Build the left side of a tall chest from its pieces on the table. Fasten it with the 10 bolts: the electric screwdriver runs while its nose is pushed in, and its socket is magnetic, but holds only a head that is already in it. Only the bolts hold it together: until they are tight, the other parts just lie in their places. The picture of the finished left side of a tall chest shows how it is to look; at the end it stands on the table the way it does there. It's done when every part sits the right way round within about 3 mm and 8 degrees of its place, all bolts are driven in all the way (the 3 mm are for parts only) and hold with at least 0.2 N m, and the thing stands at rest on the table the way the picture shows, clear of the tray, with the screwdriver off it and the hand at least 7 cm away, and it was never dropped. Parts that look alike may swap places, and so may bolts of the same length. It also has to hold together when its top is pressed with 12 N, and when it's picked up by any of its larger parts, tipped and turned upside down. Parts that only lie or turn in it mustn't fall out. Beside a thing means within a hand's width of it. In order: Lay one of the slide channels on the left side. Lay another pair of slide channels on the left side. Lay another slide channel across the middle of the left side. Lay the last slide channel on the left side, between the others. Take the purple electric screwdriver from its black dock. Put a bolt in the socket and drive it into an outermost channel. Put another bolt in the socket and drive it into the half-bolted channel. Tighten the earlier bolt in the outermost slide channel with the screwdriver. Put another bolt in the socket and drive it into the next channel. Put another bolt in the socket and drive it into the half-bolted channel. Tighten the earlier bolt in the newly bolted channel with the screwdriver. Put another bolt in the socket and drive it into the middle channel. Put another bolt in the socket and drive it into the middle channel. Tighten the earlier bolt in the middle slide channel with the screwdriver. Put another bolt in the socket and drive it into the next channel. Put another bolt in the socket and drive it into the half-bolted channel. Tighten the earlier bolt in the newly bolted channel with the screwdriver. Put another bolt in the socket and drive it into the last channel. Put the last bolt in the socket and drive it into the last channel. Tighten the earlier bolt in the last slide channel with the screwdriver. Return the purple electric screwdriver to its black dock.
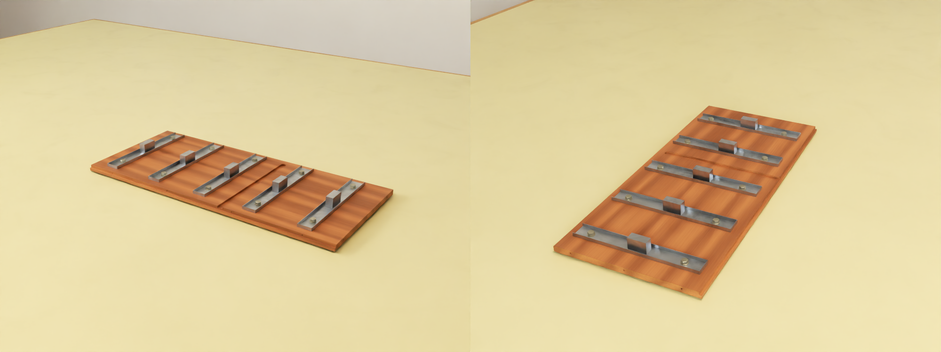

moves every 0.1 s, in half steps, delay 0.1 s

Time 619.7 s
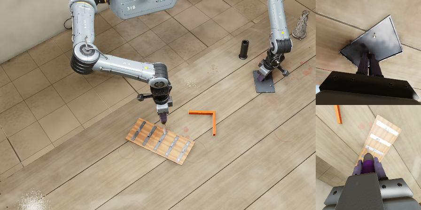C555 R480852483501600501514500401034e415749481 L606891566486598515429501429010e604766602

hold
R500500500 L500502500500498500500
hold
hold
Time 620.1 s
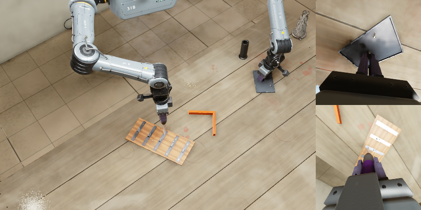C555 R480853483501600500514500401034e415749481 L606891566486598514430501429010e604766602

hold
L499502502500500500490
hold
hold
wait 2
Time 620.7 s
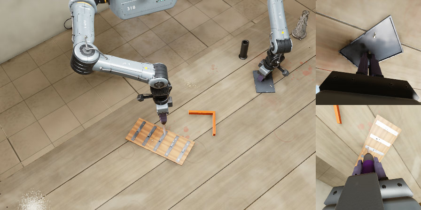C555 R480853483501600500514500401034e415749481 L607891566486598514430501429003e604766602

hold
hold
hold
hold
